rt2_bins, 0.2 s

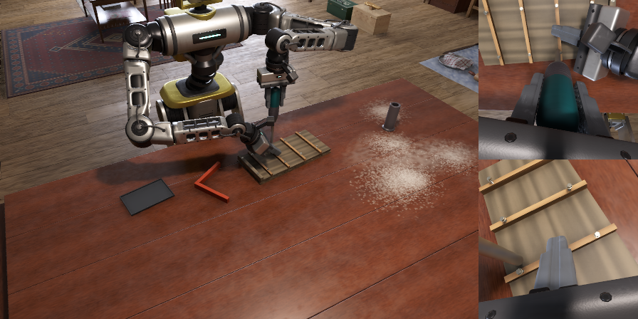R 372 126 42, 10 71 -70, 99 -14 0, 0. L 337 125 221, 0 0 -100, -18 -98 0, 34. Base. Camera 1241 -427 880, -69 32 -65, 43 90 -1

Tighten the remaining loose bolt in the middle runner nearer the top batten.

0 128 128 128 128 128 128 255 127 124 128 128 128 128 254 128 128 128
